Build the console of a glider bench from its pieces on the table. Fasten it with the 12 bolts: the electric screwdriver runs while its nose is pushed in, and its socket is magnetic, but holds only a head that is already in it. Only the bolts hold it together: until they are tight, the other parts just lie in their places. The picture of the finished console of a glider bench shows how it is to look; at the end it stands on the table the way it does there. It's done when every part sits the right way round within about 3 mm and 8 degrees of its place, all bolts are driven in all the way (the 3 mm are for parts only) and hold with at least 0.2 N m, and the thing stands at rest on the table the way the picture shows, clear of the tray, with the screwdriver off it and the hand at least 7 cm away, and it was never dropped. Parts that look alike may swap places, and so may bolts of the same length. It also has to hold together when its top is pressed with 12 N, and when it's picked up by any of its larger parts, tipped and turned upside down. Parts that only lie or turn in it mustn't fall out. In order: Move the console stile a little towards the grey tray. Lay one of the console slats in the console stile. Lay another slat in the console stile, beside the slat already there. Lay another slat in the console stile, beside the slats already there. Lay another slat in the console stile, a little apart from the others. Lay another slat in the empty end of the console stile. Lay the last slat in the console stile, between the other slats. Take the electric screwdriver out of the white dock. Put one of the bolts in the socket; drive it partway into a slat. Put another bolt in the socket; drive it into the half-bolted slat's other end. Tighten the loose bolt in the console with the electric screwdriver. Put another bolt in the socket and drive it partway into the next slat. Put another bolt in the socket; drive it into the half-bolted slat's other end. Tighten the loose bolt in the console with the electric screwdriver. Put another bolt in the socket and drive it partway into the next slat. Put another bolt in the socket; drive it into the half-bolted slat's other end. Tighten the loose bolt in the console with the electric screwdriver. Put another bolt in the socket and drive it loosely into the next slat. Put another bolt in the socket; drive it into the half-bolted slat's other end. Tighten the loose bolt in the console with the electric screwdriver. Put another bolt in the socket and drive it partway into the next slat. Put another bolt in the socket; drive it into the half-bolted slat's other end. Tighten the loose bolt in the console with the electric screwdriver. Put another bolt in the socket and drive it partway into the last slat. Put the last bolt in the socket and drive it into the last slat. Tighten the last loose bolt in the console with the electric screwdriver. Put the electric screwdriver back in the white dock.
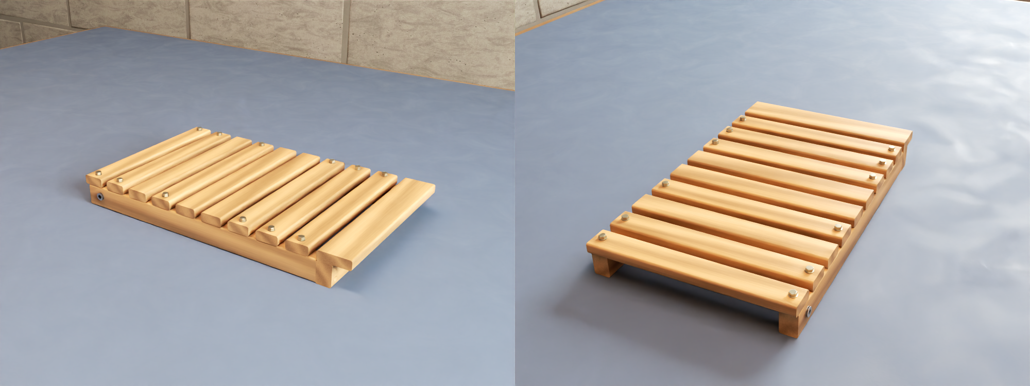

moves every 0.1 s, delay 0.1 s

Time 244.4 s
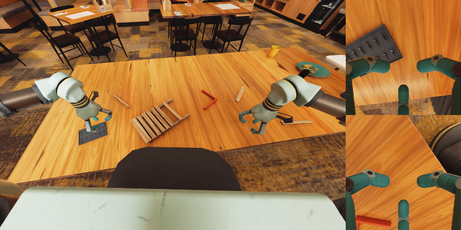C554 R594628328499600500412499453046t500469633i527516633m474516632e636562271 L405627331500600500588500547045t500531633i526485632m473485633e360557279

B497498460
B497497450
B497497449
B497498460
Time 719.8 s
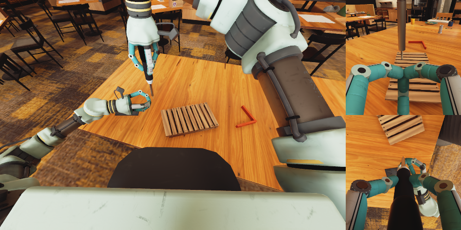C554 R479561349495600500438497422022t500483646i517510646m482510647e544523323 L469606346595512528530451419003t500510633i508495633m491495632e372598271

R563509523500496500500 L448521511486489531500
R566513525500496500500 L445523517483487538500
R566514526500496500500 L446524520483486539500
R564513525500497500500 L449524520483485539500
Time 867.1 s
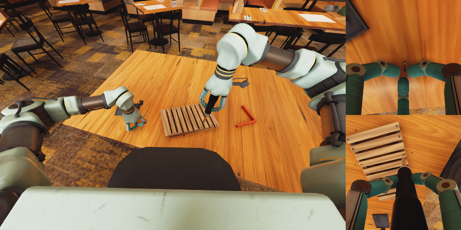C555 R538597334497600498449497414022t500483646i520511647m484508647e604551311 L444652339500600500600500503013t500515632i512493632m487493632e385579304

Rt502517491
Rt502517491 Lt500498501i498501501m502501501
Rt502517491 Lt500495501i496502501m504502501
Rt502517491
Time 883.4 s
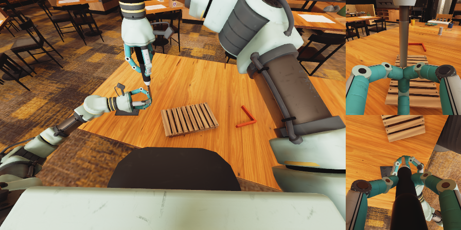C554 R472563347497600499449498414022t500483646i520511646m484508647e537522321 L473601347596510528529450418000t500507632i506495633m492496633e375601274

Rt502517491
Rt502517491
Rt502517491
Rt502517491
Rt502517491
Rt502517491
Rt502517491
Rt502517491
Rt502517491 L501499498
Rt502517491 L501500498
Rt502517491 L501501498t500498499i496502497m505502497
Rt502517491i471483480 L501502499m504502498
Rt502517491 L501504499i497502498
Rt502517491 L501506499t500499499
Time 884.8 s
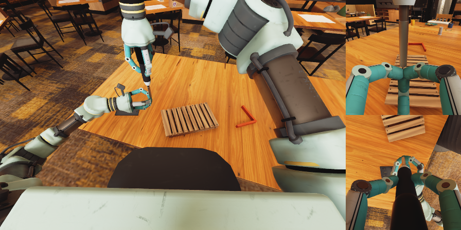C554 R472563347497600498449497414022t500483646i520511646m484508647e536523321 L473602347596510528529450418000t500507632i506495633m492496633e375601274

Rt502517491 L501507498i497501498m503501498
Rt502517491 L501508498
Rt502517491 Li498502498
Rt502517491 L502503499
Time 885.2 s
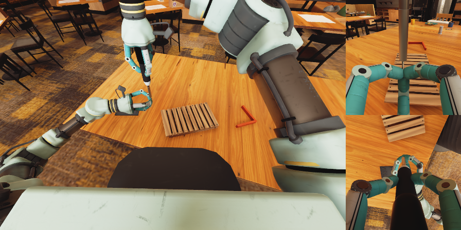C554 R472563347497600498449497414022t500483646i520511646m484508647e537522321 L473605347596510528529450418000t500507632i506496633m493496633e376603273

Rt502517491
Rt502517491
Rt502517491 L501499499
Rt502517491
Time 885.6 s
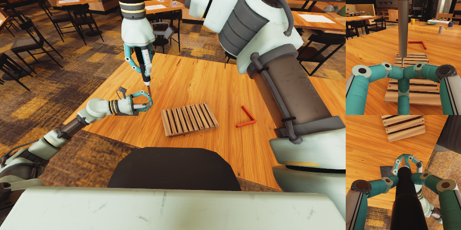C554 R472563347497600498449497414022t500483646i520511646m484508647e537522321 L473605347596510528529450418000t500507633i506496633m493496633e376603273

Rt502517491
Rt502517491
Rt502517491
Rt502517491
Rt502517491
Rt502517491
Rt502517491
Rt502517491i471484480
Rt502517491
Rt502517491
Rt502517491
Rt502517491
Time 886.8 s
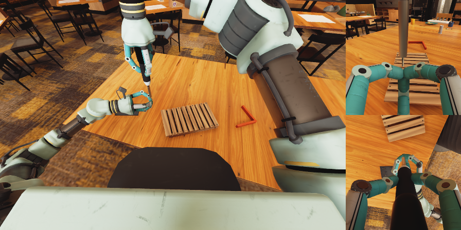C554 R472563347497600498449497414022t500483646i520511646m484508647e537522321 L473605347596510528529450418000t500507633i506496633m493496633e376603273

Rt502517491
Rt502517491
Rt502517491
Rt502517491
Rt502517491
Rt502517491
Rt502517491
Rt502517491
Rt502517491
Rt502517491
Rt502517491
Rt502517491
Rt502517491
Rt502517491
Rt502517491
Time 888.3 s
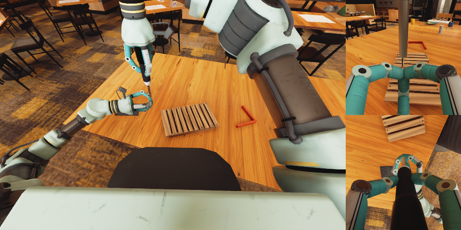C554 R472563347497600498449497414022t500483646i520511646m484508647e537522321 L473605347596510528529450418000t500507633i506496633m493496633e376603273

Rt502517491
Rt502517491
Rt502517491
Rt502517491
Rt502517491
Rt502517491
Rt502517491
Rt502517491
Rt502517491
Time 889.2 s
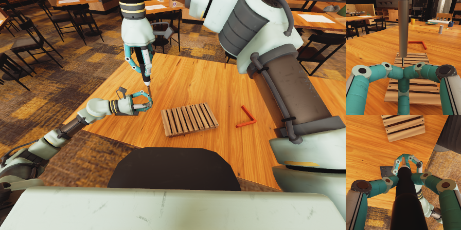C554 R472563347497600498449497414022t500483646i520511646m484508647e537522321 L473605347596510528529450418000t500507633i506496633m493496633e376603273

Rt502517491
Rt502517491
Rt502517491
Rt502517491
Rt502517491
Rt502517491
Rt502517491
Rt502517491
Rt502517491
Rt502517491
Rt502517491
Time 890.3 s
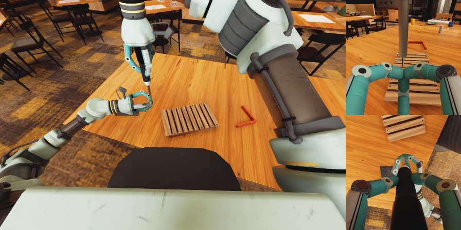C554 R472563347497600498449497414022t500483646i520511646m484508647e537522321 L473605347596510528529450418000t500507633i506496633m493496633e376603273

Rt502517491
Rt502517491
Rt502517491
Rt502517491
Rt502517491
Rt502517491
Rt502517491
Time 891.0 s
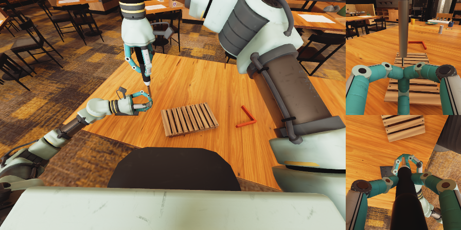C554 R472563347497600498449497414022t500483646i520511646m484508647e537522321 L473605347596510528529450418000t500507633i506496633m493496633e376603273

Rt502517491
Rt502517491
Rt502517491
Rt502517491
Rt502517491
Rt502517491
Rt502517491
Rt502517491
Rt502517491
Rt502517491
Rt502517491
Rt502517491
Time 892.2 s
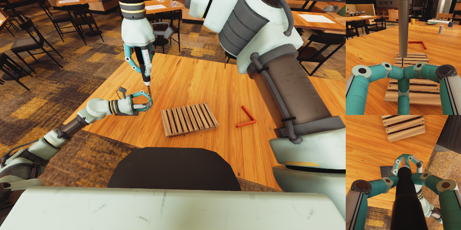C554 R472563347497600498449497414022t500483646i520511646m484508647e537522321 L473605347596510528529450418000t500507633i506496633m493496633e376603273

Rt502517491
Rt502517491m525491485
Rt502517491
Rt502517491
Rt502517491
Rt502517491
Rt502517491
Rt502517491
Rt502517491
Rt502517491
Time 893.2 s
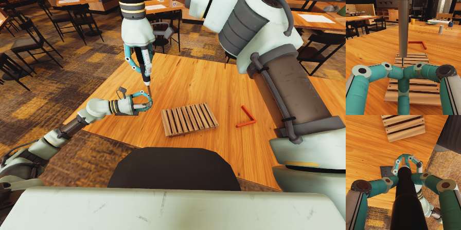C554 R472563347497600498449497414022t500483646i520511646m484508647e537522321 L473605347596510528529450418000t500507633i506496633m493496633e376603273

Rt502517491
Rt502517491
Rt502517491
Rt502517491
Rt502517491
Rt502517491
Rt502517491
Rt502517491
Rt502517491
Rt502517491
Rt502517491
Rt502517491
Rt502517491
Rt502517491
Rt502517491
Rt502517491
R503497499t502517491 L499499498
R513496503t502517491 L488504496t500500499i500501499m501500499
R526496509t502517491 L475509495499499503500t500504500i504499500m498498500
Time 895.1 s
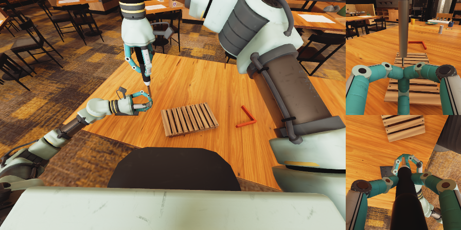C554 R472563347497600498449497414022t500483646i520511646m484508647e537522321 L473605347596510528529450418000t500508632i506496633m493496633e376603272

R542501517t502517491 L462515505494495515500t500506500i506497500m496497500
R553508524t502517491 L455518518488490529500m496497500
R560513526t502517491 L451520529483486540500
R562516526t502517491 L450521534481484544500
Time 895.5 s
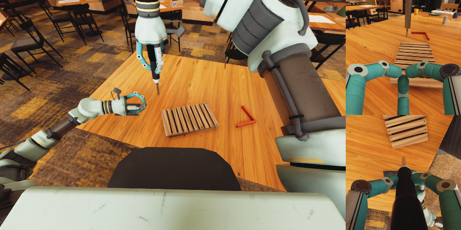C554 R488565355497600499448497414022t500483646i520511646m484508647e551524323 L459613351587537533548451427011t500513632i512493633m489493633e368589273

R562516527t502517491e543516503 L453520533481482541500
R561515528t502517491 L458518531481479536500
R562516528t502517491 L465517525479472524500
R562518527500500500500t502517491 L472516519479464513500
